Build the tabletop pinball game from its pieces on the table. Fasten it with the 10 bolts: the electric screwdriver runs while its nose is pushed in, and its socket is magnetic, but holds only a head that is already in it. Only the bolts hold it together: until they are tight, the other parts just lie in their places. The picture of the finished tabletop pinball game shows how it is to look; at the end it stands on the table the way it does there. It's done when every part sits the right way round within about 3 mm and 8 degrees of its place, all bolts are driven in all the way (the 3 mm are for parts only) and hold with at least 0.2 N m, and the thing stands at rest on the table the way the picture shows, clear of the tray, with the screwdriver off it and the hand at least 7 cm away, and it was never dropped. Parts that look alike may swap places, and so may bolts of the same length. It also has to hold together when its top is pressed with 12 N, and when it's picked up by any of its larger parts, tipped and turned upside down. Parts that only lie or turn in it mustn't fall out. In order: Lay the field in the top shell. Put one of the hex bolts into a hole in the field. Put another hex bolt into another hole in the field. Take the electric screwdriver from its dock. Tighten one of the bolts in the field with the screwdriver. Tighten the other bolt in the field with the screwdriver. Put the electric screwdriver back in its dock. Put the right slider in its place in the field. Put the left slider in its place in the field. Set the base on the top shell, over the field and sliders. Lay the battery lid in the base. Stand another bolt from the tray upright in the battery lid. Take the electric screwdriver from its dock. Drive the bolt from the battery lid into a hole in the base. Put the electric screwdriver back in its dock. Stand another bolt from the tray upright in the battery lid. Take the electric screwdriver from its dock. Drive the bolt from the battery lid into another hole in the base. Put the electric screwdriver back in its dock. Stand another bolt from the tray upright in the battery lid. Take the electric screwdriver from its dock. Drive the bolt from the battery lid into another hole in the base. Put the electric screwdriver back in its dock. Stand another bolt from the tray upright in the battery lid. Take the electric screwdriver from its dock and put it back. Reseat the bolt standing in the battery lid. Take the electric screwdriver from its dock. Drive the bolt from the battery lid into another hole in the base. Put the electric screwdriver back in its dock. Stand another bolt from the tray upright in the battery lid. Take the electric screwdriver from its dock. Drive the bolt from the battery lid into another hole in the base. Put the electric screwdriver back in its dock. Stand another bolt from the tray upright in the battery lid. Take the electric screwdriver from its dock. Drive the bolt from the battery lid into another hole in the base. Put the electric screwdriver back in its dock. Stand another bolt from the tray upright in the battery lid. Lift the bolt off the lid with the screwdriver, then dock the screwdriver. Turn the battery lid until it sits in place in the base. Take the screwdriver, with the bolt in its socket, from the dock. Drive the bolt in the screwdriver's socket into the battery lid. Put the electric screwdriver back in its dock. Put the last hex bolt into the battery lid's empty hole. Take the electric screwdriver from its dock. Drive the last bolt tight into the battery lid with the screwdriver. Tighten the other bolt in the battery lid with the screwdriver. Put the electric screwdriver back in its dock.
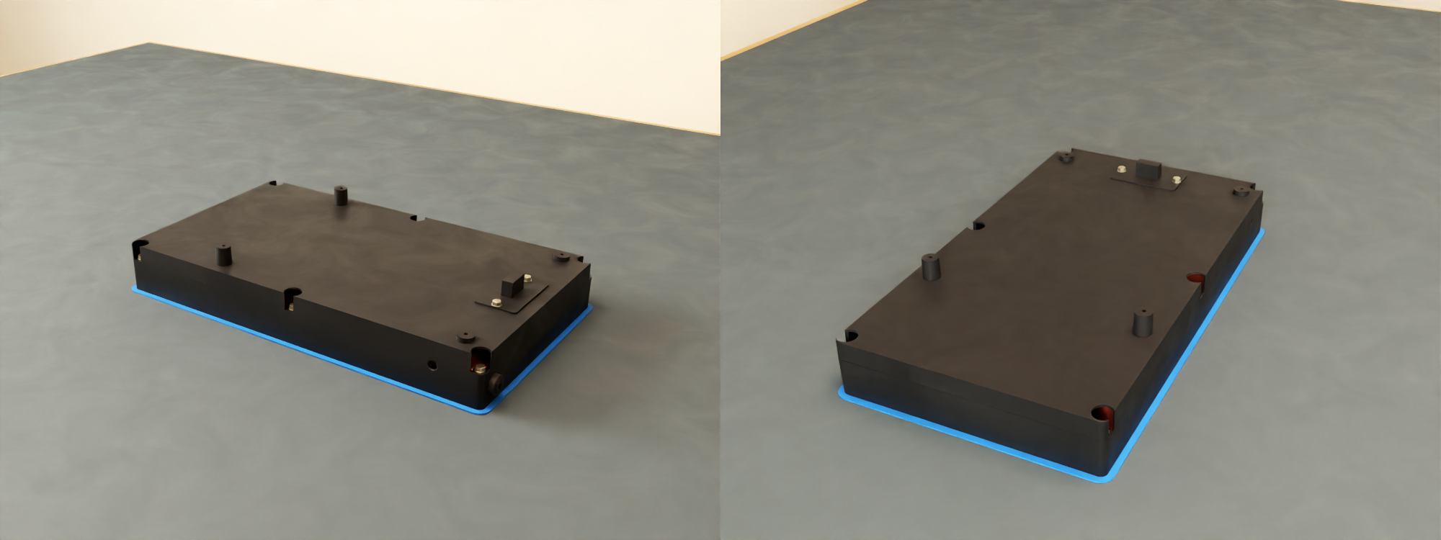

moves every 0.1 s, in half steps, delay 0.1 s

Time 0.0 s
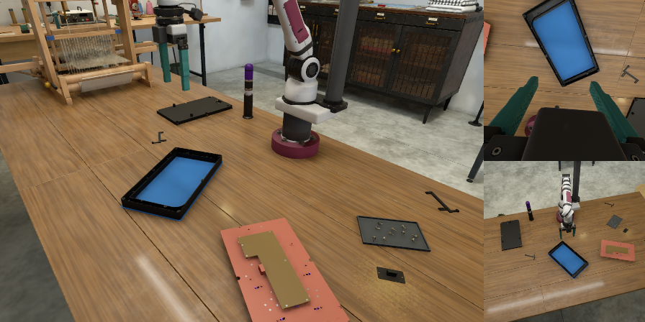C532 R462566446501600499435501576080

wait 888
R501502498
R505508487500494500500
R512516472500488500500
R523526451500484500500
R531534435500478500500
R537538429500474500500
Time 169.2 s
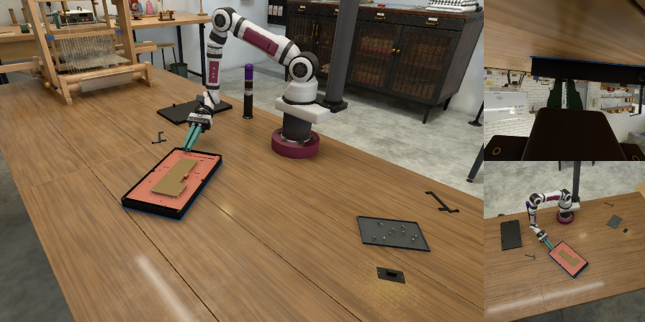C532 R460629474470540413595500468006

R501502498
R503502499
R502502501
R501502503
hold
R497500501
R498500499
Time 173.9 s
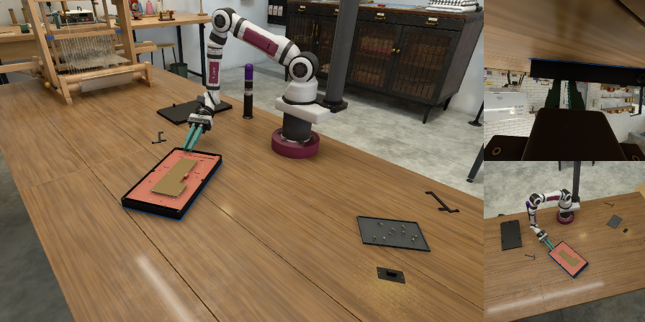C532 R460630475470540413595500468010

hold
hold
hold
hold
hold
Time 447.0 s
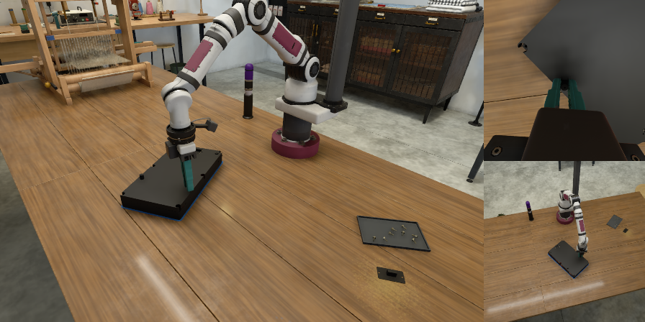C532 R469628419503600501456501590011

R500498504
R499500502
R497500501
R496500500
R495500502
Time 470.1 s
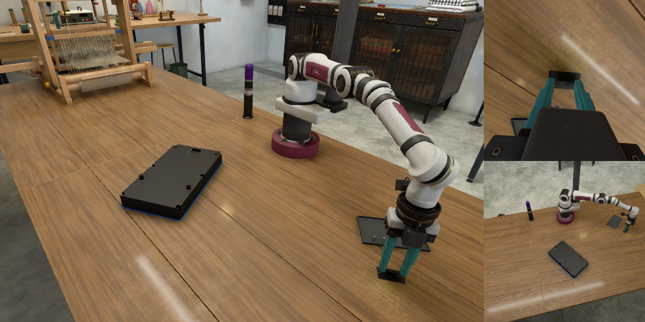C532 R582636356501600500404501526030

R500508500500500500500
hold
hold
R500500500500500500470
hold
hold
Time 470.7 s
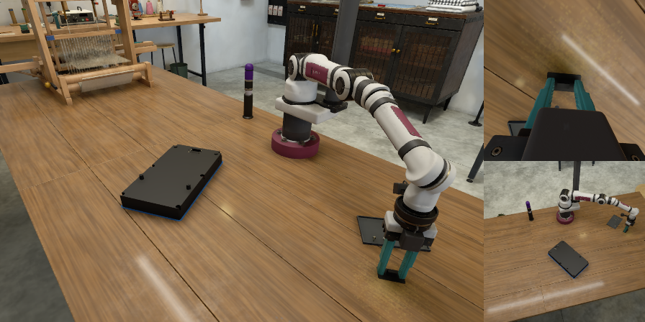C532 R581638356501600500403501526030

hold
hold
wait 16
R500496500
R499484502
R495470502500502500500
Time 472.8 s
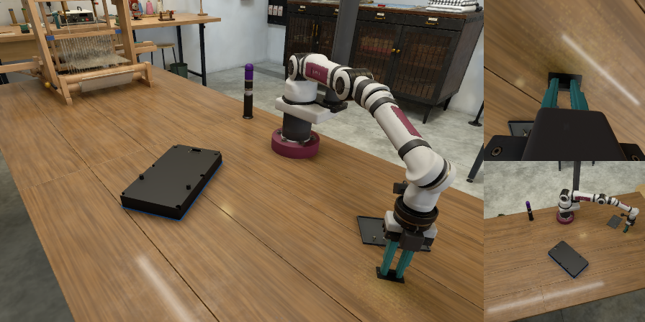C532 R581637356501600500403501526017

R479460505500512500500
R461458509500524500500
R436470519502540501500
R416484529502552501500
R407490533502558501500
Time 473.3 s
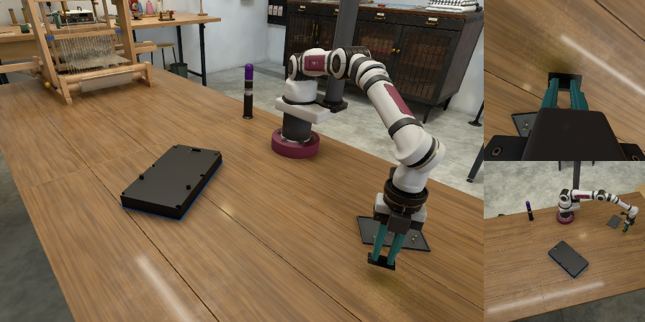C532 R573628358501600499410501543017

R407490536502560501500
R407492537502560501500
R403492540502560501500
R406494544502560501500
R411494546501560503500
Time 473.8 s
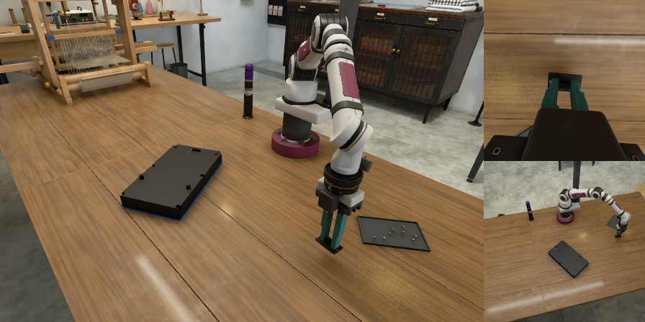C532 R548626369502600499446502584017

R417494547504560502500
R418496550504562502500
R417498552502562501500
R417498556502562501500
R420498564502562501500
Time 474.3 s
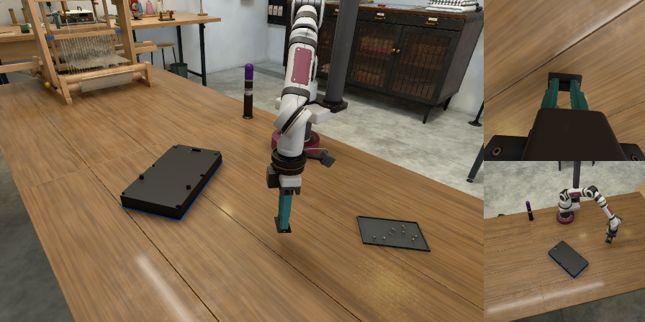C532 R526625382501600499501501600017

R421496572502562501500
R423492575502562501500
R425492576504564502500
R427492577504564502500
R428494580504564502500
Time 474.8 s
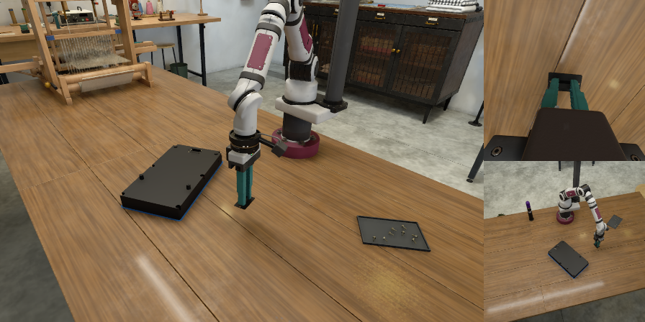C532 R505623401501600498557501582017

R434494581502566501500
R438494581502566501500
R440494582504566502500
R445494582504566502500
R449496582502568501500
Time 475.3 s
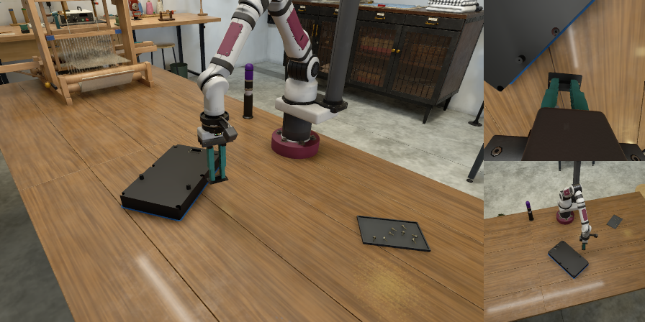C532 R488621422500600499594500534017

R454498582502568501500
R458500582504566502500
R461500581504566502500
R463500585503566499500
R465498586503566499500
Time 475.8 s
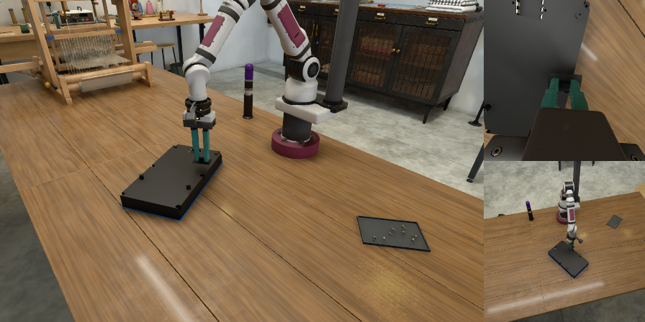C532 R476621444499600499596500472017

R469496587504568502500
R473498587504566502500
R478506578502562501500
R482514565503554499500
R489522539503532499500
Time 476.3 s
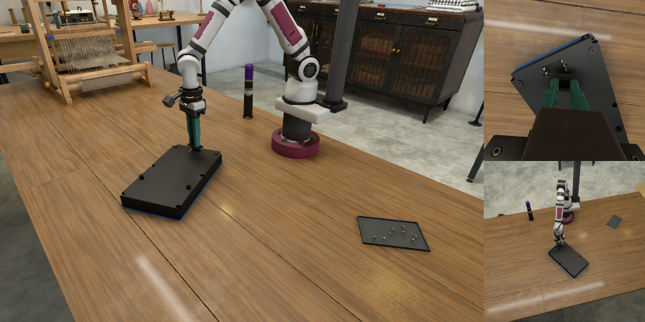C532 R468620466500600499562500422017

R494528517502514501500
R497518505
R499506502
hold
hold
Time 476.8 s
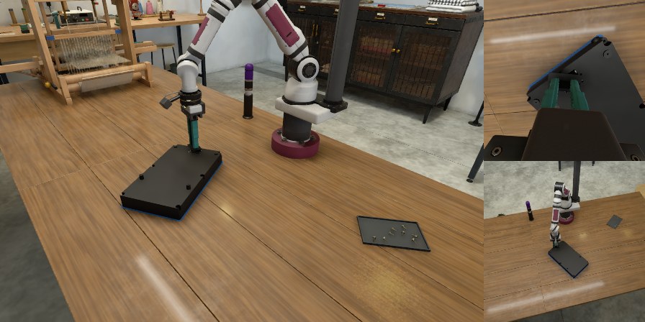C532 R467625472500600500549500413017

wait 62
R500506500
R500512500
R501512498
R501510498
R500506500
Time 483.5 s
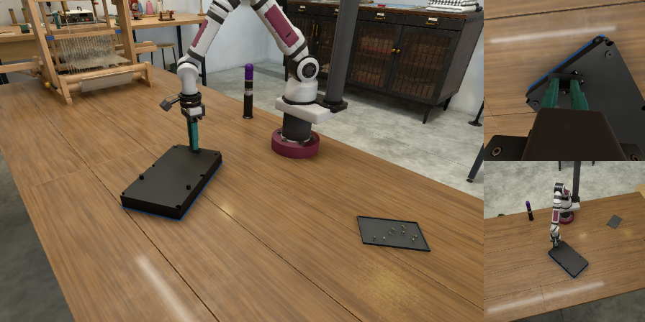C532 R466627472500600500549500413017

R500502500500500500515
R500500500500500500512
hold
hold
hold
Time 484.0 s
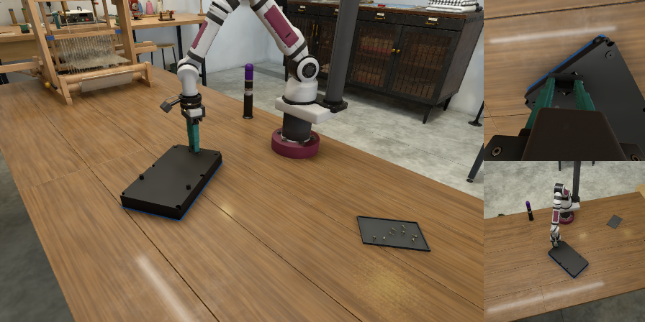C532 R467628472500600501549501413029

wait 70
R500496500
R501482498
R505468491500492500500
R515466467500472500500
R524470445502452501482
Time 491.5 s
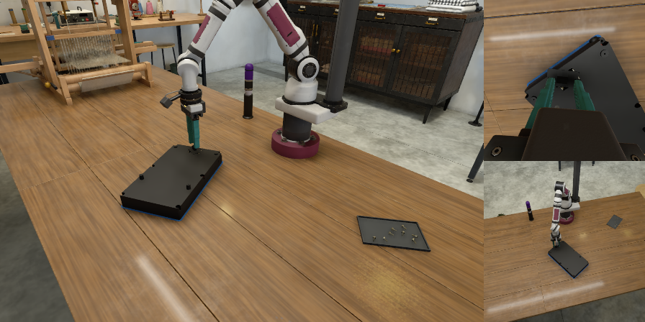C532 R467623470499600500554501416029

R528476431503440499500
R533482423501436498500
R540488417501434498500
R547490414501432498500
R549492413500432500500
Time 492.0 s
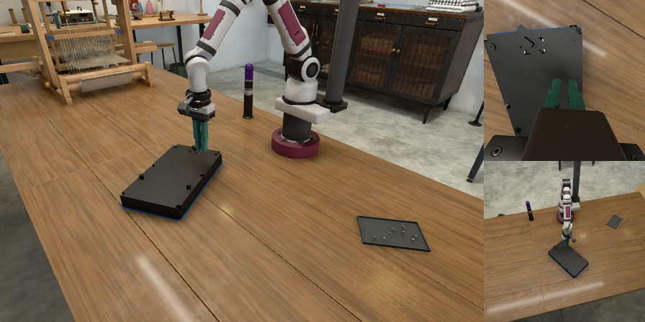C532 R477618450498600503591503459011

R551492414500434500500
R554490417499434497500
R557490424499432497500
R559494429498432499500
R562498431500434500500
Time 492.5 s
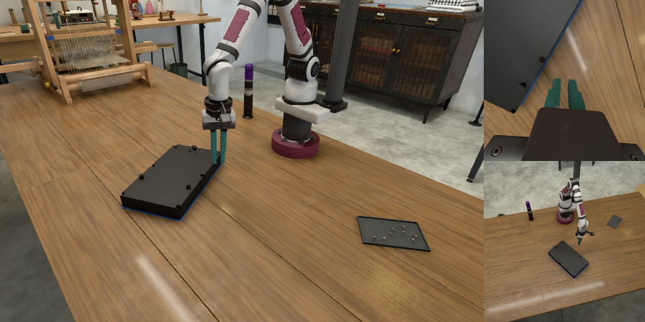C532 R491615429496600503598503521011

R569498432500434500500
R575498433501432498500
R578502435501432498500
R581504438499434497500
R585506440498434499500
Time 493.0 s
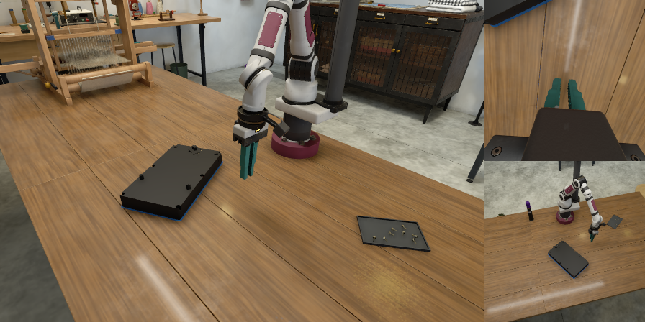C532 R511615411494600502566503575011

R588510442500434500500
R593512446501434498500
R597512451499434497500
R596514453498436499500
R594516456500436500500
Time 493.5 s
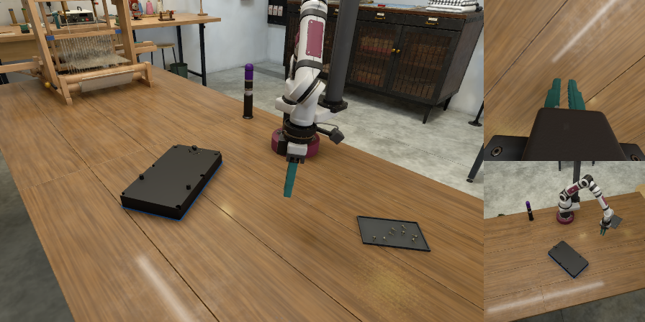C532 R535617397493600498510502599011

R593518460500434500500
R593518463498434499500
R596518466499436497500
R600518471501436498500
R600520477500436500500
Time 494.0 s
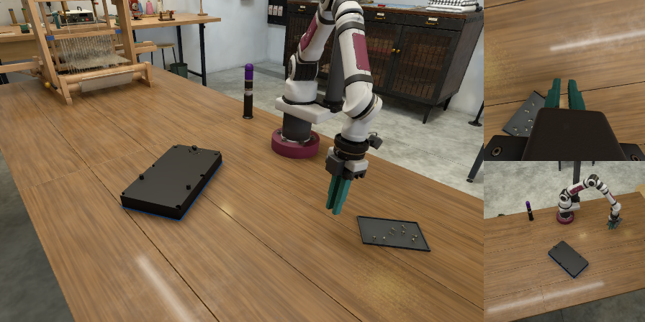C532 R560622387494600495452501588011

R597524482498438499500
R590532488498444499500
R578538493500452500500
R547538497501470498500
R519534498499488497500
